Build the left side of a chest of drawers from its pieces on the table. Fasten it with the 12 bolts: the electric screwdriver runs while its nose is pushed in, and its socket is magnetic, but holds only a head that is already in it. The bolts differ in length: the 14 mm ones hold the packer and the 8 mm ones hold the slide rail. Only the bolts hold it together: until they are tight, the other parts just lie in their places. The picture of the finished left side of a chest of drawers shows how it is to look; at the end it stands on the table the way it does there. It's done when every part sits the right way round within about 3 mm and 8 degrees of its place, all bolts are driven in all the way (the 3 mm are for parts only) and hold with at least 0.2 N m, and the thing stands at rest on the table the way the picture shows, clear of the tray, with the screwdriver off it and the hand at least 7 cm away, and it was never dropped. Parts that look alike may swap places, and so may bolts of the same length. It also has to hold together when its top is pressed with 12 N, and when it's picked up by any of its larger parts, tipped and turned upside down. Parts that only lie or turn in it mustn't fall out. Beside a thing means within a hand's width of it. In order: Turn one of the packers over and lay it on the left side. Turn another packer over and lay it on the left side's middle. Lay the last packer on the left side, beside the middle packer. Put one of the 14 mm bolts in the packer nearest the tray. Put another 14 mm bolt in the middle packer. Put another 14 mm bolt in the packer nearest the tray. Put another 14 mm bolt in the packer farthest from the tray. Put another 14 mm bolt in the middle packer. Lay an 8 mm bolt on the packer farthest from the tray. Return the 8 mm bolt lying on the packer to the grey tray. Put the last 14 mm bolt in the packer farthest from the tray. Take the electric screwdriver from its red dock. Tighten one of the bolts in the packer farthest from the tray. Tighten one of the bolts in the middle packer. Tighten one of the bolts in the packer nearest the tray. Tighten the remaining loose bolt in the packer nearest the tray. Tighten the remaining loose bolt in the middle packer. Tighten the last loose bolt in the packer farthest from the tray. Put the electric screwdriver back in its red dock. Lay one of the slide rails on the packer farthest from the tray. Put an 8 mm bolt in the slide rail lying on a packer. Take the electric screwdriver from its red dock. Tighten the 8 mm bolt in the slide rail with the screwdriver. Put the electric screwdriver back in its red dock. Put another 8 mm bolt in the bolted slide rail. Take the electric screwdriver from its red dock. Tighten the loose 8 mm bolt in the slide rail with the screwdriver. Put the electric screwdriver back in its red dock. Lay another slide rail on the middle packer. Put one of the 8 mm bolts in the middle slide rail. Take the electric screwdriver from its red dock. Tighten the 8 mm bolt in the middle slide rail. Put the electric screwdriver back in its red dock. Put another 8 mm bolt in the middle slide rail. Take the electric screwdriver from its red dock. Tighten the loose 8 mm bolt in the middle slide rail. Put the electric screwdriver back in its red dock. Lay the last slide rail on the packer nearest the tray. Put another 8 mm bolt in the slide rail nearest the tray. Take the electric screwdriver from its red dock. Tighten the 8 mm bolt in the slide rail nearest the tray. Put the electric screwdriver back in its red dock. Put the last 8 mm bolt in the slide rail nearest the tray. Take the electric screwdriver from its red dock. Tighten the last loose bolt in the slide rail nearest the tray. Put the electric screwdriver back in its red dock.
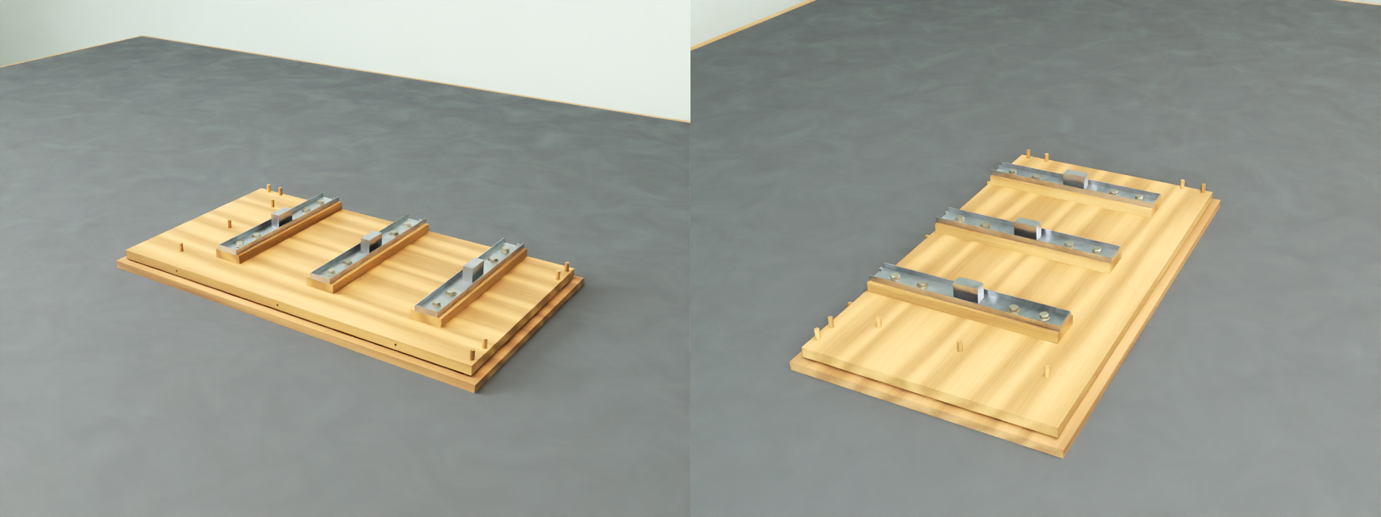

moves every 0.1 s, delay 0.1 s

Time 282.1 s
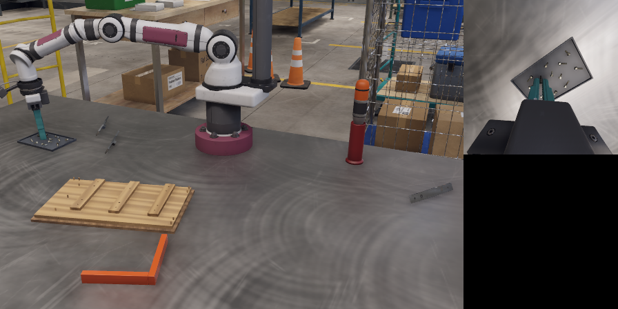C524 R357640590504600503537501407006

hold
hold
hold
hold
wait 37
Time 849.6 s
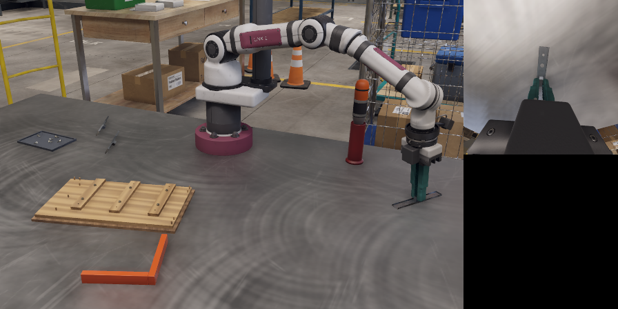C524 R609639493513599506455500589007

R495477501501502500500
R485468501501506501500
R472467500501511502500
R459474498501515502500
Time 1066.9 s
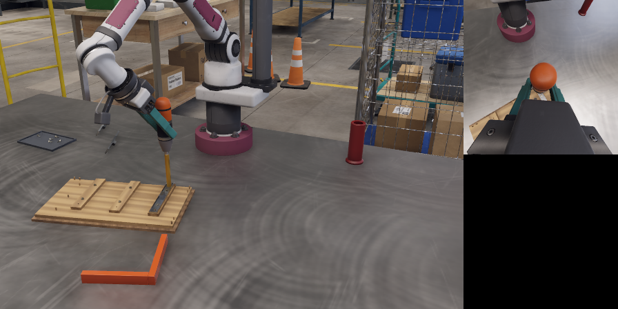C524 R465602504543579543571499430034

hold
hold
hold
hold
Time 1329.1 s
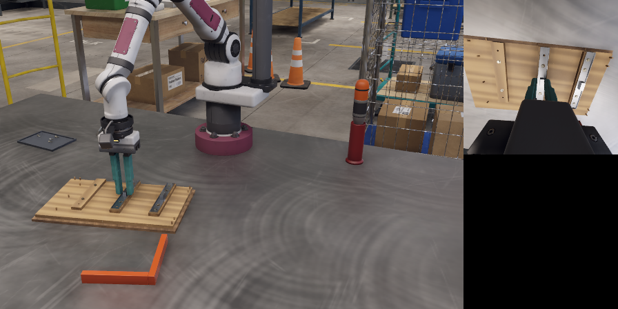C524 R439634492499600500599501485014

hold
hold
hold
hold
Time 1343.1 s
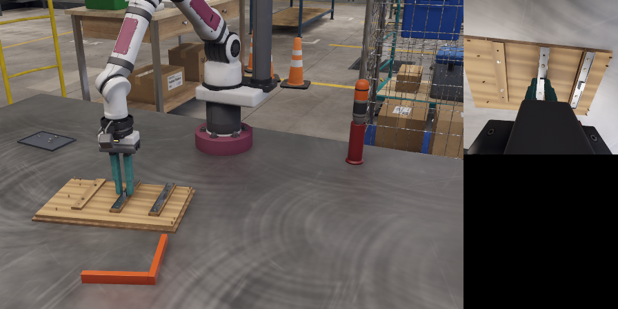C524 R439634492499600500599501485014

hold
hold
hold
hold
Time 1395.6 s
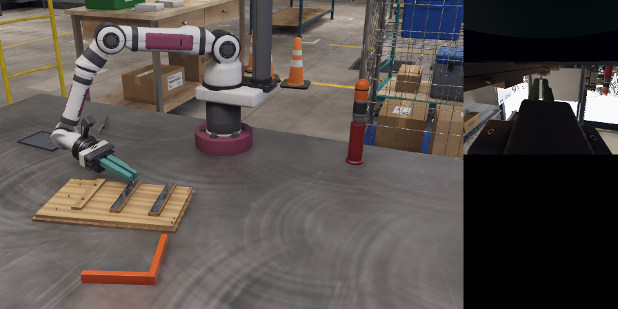C524 R443631505580519443559492580005

R501502500
R501502500
R500503500
hold
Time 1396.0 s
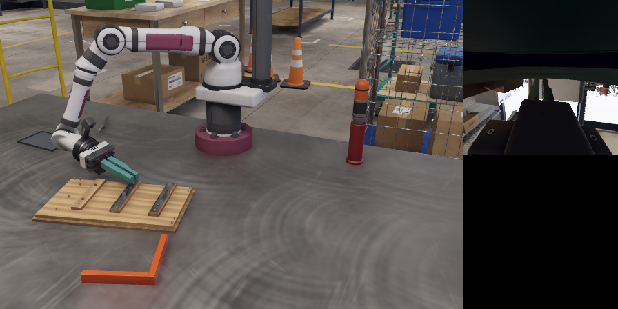C524 R443631505580519443559492580005

R500502500
R500502500
hold
hold
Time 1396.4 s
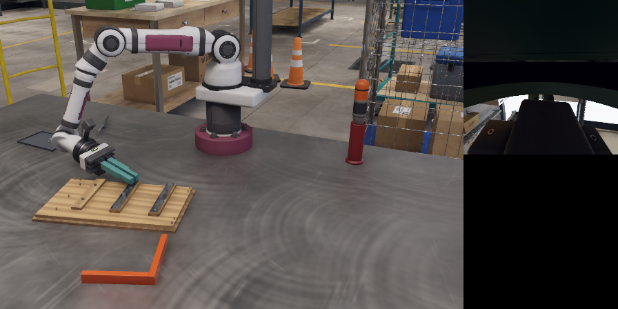C524 R443632505580519443559492580005

hold
hold
hold
hold
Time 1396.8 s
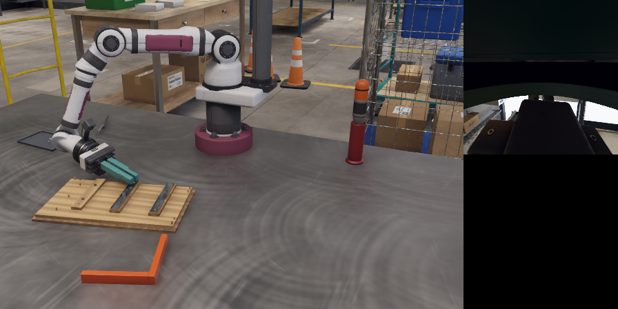C524 R443632505580519443559492580005

hold
hold
hold
hold
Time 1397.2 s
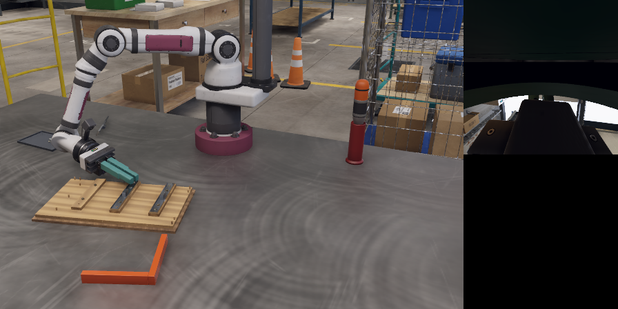C524 R443632505580519443559492580005

hold
hold
hold
R500500500500500500490
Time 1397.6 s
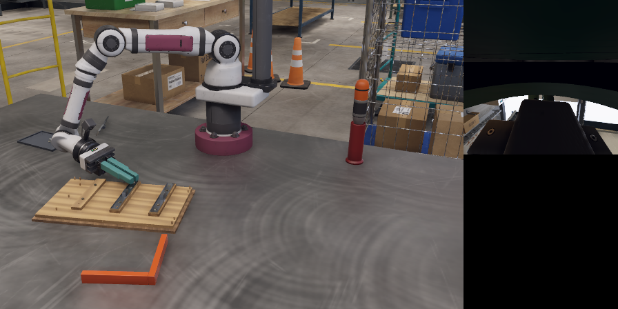C524 R443632505580519443559492580005

hold
R500500500500500500514
R500500500500500500505
hold
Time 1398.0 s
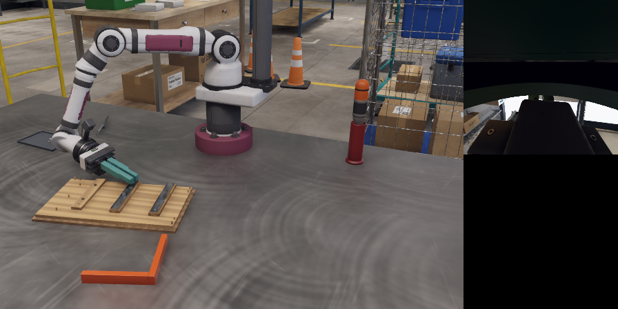C524 R443632505580519443559492580012

hold
hold
hold
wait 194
R500495500
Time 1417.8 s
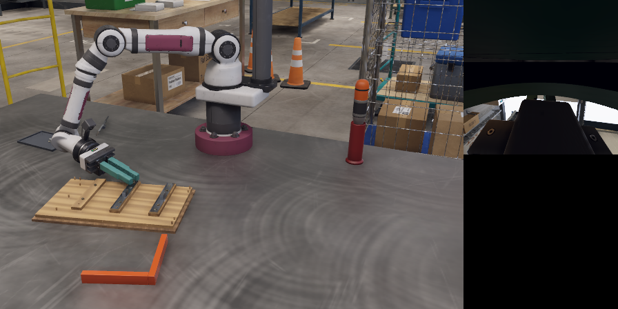C524 R443632505580519443559492580010

R500486500500500500540
R505476502497498504540
R512468504492495509540
R524467507486491514540
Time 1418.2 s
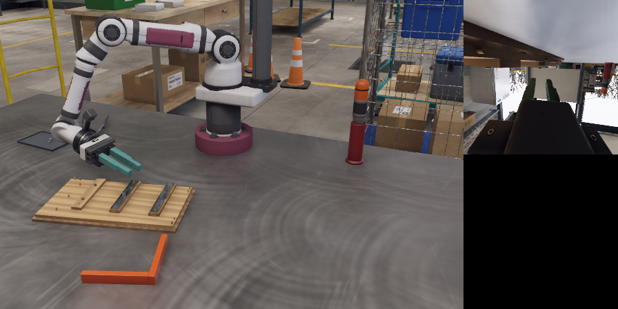C524 R446621506580523445556504583043

R535471509482487518526
R543476511479484521500
R548480511477482522500
R550482512476479523500
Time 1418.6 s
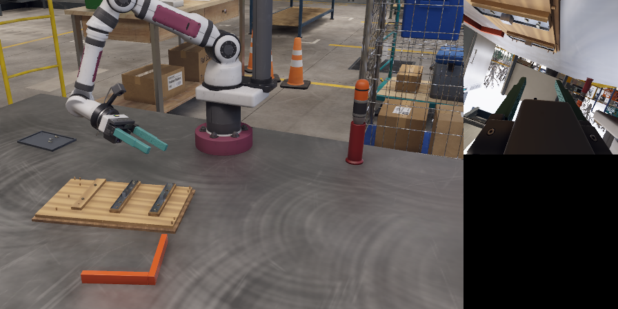C524 R463612510582532453534540585061

R549484514475477523500
R547485515473475522500
R546486514473473520500
R545488515473472519500
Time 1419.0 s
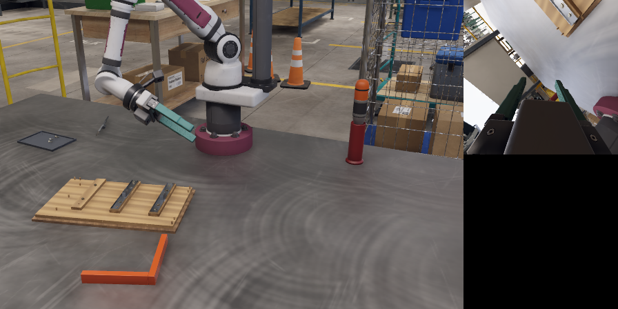C524 R483606515583545467486573567061

R545490516474471517500
R544490515474470516500
R542489513474469514500
R541488512474468513500
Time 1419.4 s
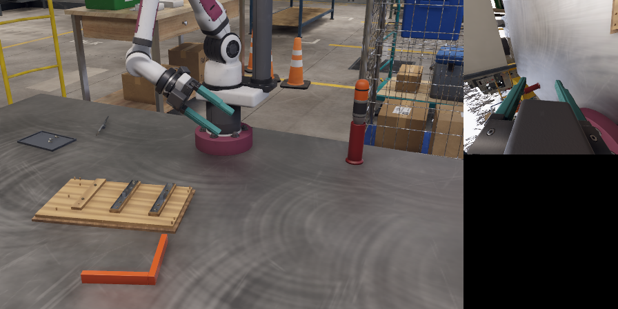C524 R502601521581557483446582520061

R541488511475467511500
R540488511475466509500
R539489512476465508500
R540488513477464506500
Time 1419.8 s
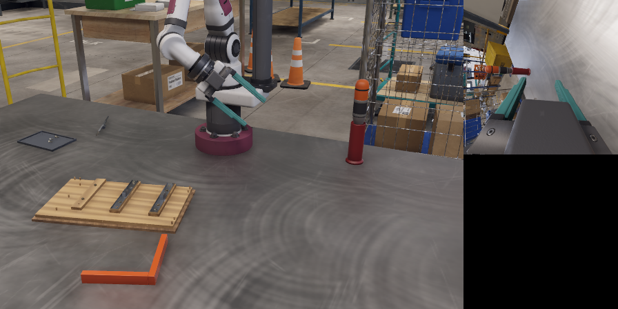C524 R522596527573568502440566455061

R541488513477463504500
R542487512478463502500
R543486512480463501500
R544487512481462499500
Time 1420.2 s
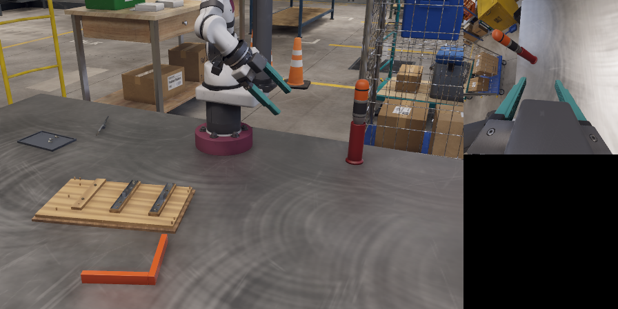C524 R538591532565574516469546417061

R545488512481462497500
R547489513483462495500
R549490513485462494500
R549491514487464493500
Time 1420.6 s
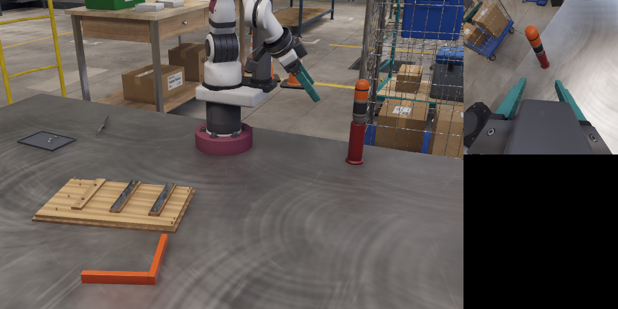C524 R560586538553578533529520406061

R548492516488466492500
R547499515490468492500
R546510513492471492500
R534521510494479493500
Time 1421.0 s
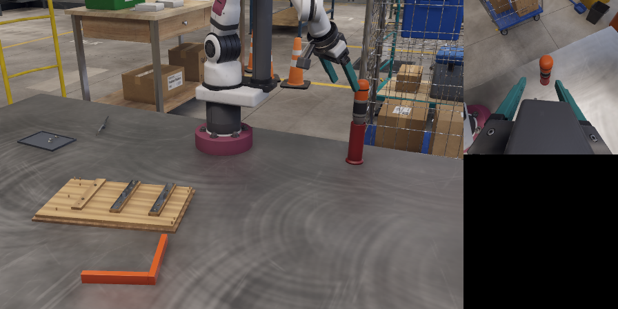C524 R578587543543579543566505425061

R516530505497489495500
R508531504499496497500
R508526506
R508519508
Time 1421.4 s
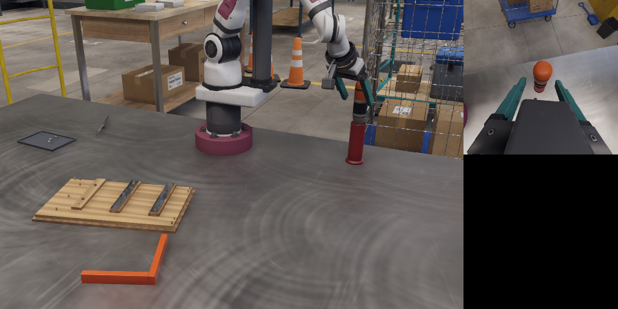C524 R584600547542579546574500432061

R507514507
R505511505
R504508504
R502505503
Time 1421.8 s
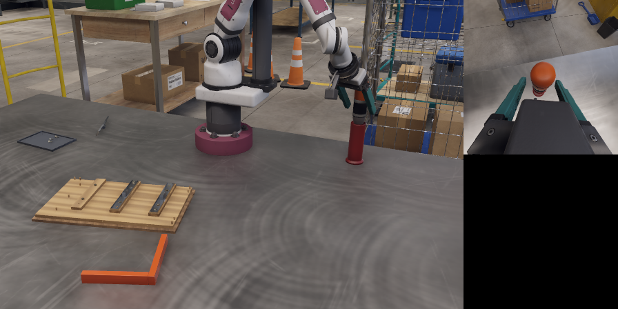C524 R586604549542579545573500432061

R502502501500500500460
R501501500500500500460
R500500500500500500460
R500500500500500500460
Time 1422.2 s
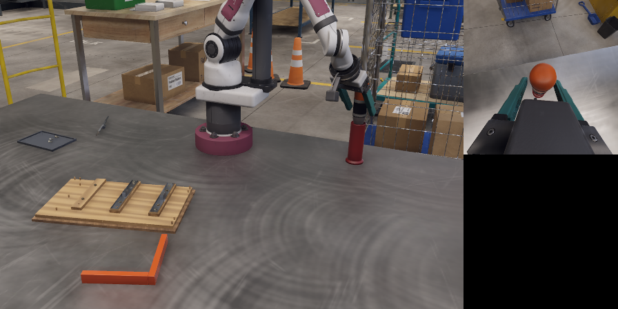C524 R586605549542579545573500432042

R500500500500500500460
R500500500500500500490
R500500500500500500490
R500500500500500500490
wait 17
R500498500
R499495500
R499488500
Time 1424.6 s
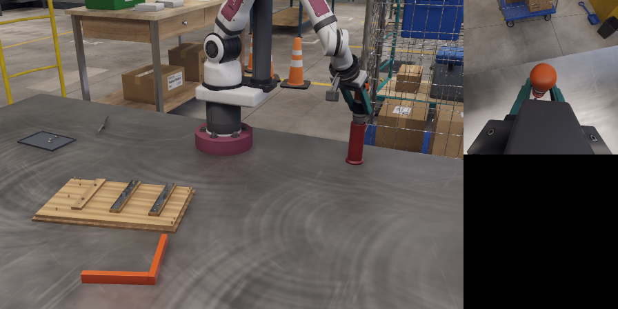C524 R586604549542579545573500432034

R500480499
R500472499
R500466500
R501461501
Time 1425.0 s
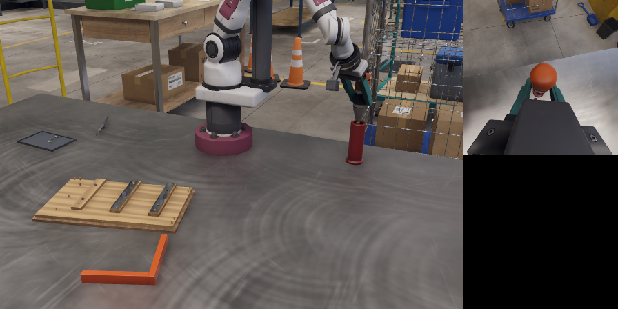C524 R586593549542579545573500432034

R500459501
R501461500
R501464499
R497464499500502501500
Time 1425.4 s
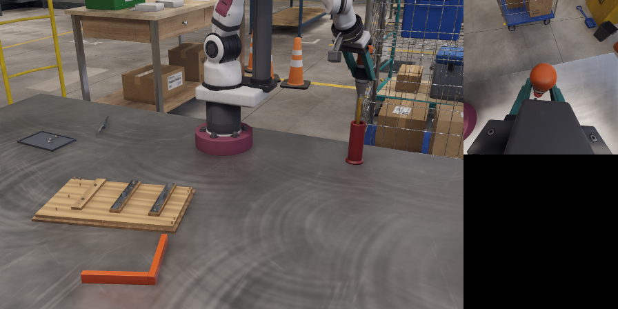C524 R586578549542579545573500432034

R490463497500505502500
R475471492499509504500
R460483487499512507500
R452492485499515508500
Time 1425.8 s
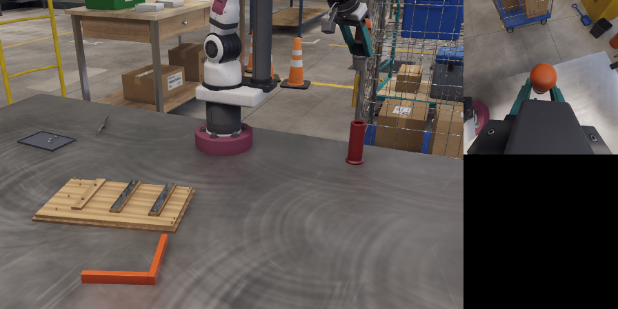C524 R575564546542582538564503423034

R450497485499516509500
R450501485498518509500
R451504484498519509500
R452507483498520509500
